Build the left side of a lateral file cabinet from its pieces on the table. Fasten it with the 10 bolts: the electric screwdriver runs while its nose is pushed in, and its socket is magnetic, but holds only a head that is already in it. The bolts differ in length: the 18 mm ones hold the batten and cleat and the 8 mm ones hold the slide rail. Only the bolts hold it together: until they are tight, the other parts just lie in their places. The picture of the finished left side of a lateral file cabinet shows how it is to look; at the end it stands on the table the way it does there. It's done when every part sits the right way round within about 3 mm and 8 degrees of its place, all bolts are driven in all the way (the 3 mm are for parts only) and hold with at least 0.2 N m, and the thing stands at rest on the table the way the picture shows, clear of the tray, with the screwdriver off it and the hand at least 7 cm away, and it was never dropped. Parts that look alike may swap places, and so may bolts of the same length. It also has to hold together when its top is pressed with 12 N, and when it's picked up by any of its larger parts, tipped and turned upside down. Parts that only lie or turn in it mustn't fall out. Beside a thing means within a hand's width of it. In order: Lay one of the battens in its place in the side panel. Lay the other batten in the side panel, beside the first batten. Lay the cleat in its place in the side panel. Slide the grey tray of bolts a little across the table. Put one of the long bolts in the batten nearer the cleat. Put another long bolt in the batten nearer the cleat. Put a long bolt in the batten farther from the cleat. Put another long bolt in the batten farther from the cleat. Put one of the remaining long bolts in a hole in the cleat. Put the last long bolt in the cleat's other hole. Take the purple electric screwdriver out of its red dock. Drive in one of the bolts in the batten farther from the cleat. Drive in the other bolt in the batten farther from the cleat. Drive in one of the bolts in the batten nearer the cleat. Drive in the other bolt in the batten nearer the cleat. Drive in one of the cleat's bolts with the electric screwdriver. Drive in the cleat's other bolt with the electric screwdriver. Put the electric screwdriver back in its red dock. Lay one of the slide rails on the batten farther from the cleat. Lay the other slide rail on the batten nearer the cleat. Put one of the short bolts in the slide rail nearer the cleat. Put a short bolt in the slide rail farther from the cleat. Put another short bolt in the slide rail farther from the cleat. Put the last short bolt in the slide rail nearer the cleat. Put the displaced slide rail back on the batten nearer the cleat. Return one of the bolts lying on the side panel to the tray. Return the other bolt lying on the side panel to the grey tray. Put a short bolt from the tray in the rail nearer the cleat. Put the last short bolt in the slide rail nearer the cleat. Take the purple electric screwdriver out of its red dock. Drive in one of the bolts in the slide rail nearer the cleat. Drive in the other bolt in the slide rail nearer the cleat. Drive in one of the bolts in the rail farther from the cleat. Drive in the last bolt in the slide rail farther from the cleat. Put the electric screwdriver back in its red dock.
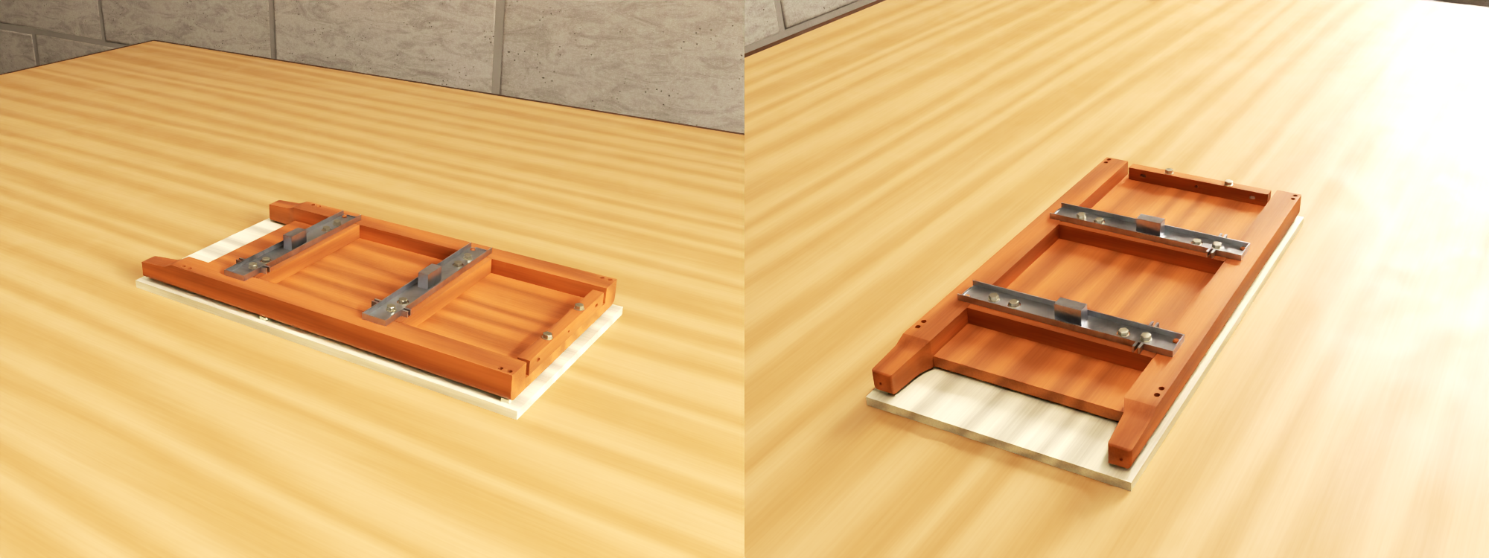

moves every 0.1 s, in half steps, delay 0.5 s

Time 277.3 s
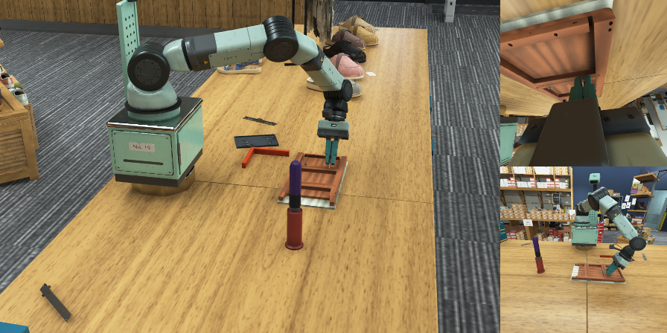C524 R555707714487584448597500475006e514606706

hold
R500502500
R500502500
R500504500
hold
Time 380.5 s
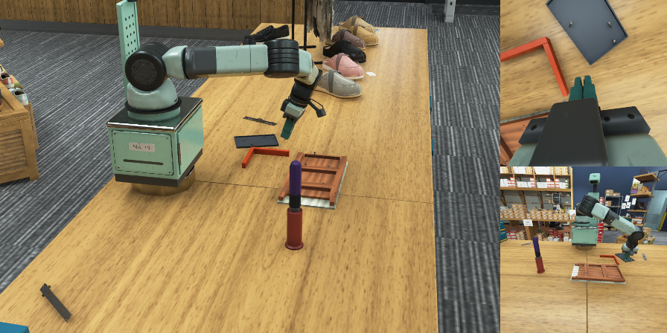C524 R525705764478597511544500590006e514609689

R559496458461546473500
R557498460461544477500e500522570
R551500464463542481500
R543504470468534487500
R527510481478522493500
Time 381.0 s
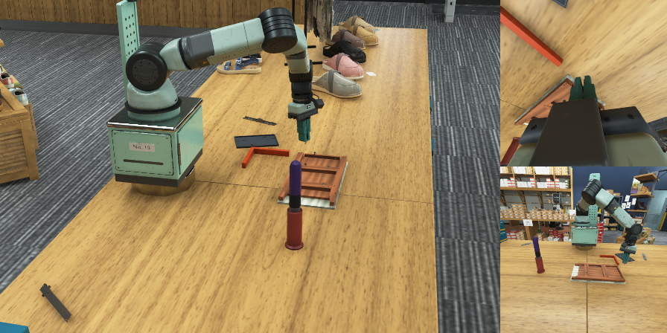C524 R541703752511598485579500562006e512596702

R512516492490510498500
R504514498
R500508500498500500500
hold
hold
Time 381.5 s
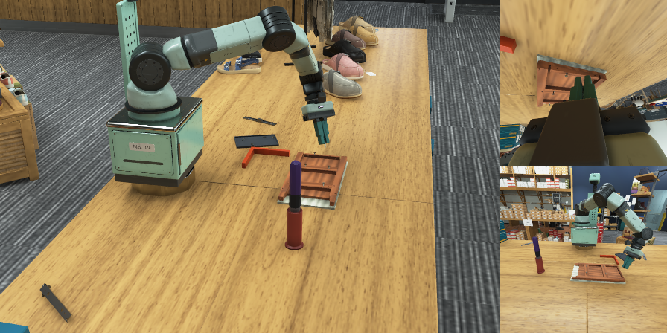C524 R555703743516586451596499529006e512604718

R500500500
hold
hold
hold
hold
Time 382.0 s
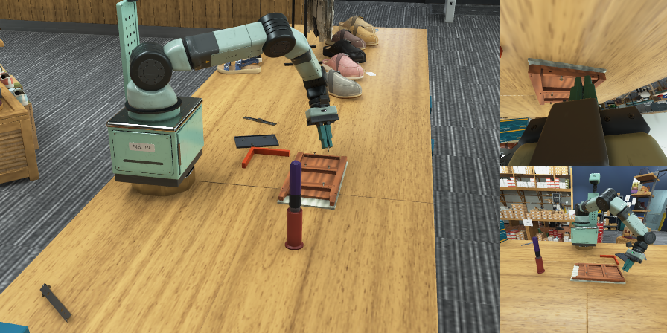C524 R556706742515584448596500527006e512606719

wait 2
R500502498
R502504494
R504504490
R504504490
R504504490
R504504490
hold
R500502498
hold
R500504500
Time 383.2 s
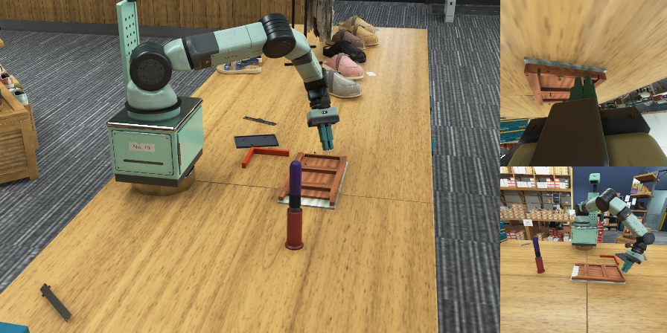C524 R557707740515584448596500527006e512607718

R500504500
hold
R500502500
R500504500
hold
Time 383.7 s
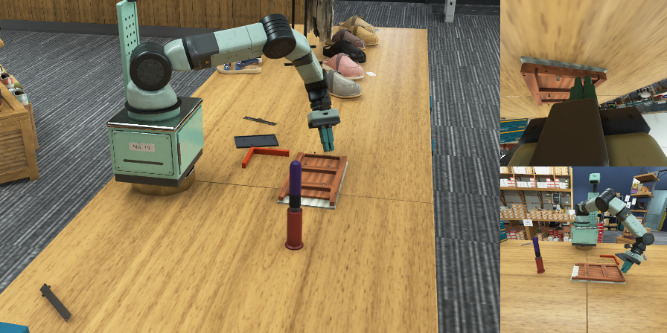C524 R557707739515584448596500527006e512607718

R498502500
R498504500
R500506500
R500500500
hold
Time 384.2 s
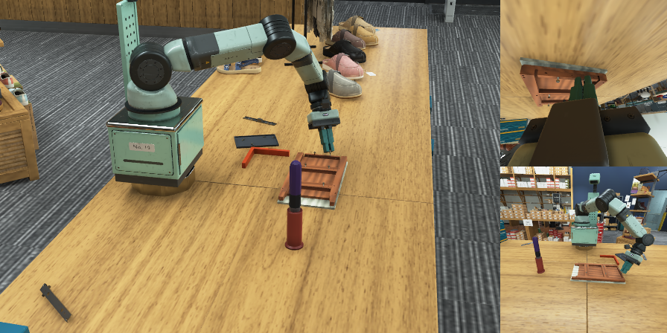C524 R557708739515584448596500527006e512608718

hold
hold
hold
hold
hold
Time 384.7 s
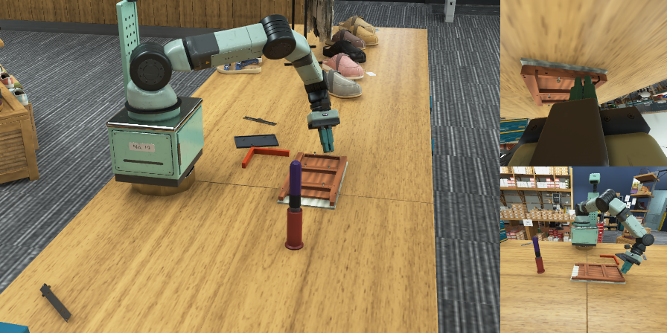C524 R557708739515584448596500527006e512607718

hold
R498502498
hold
R500502498
R502502500
R502502500
R502502502
hold
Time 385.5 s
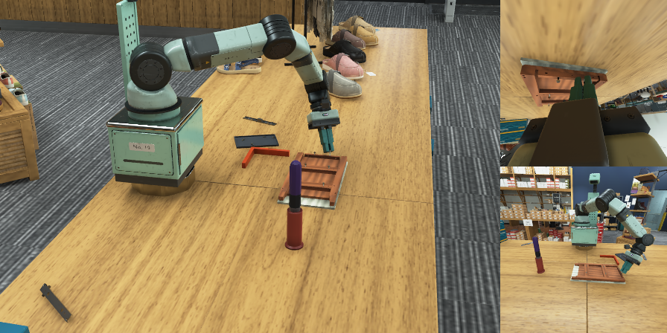C524 R557708739515584448596500527006e512607718

R502502502
hold
R500502502
hold
R498502500
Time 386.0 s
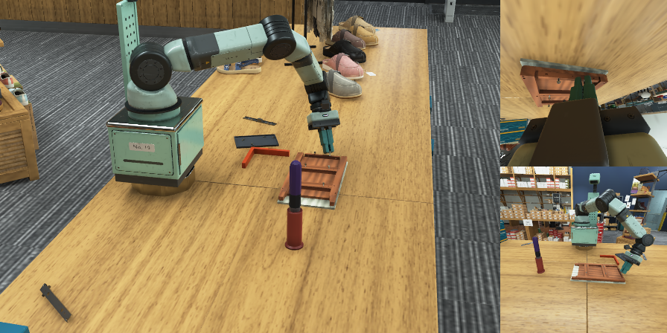C524 R557709739515584448596500527006e513608718

R500502498
R500502498
R502502500
hold
R500502500
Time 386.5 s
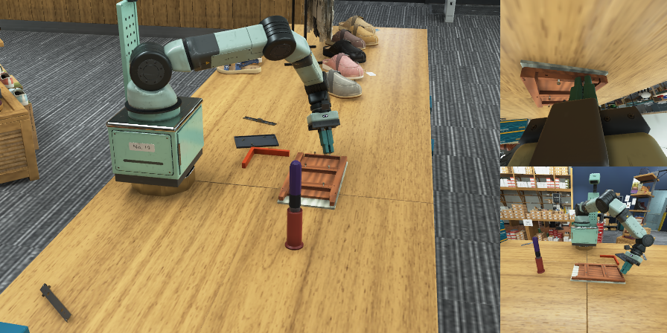C524 R557709739515584448596500527006e513608718

R500502500
hold
hold
hold
hold
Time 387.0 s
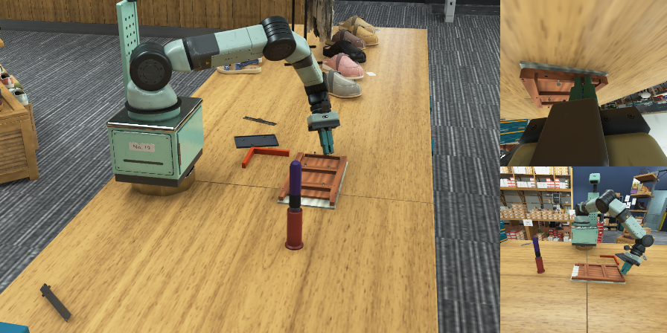C524 R557710739515584448596500527006e513609718

R500502500500500500507
hold
hold
hold
hold
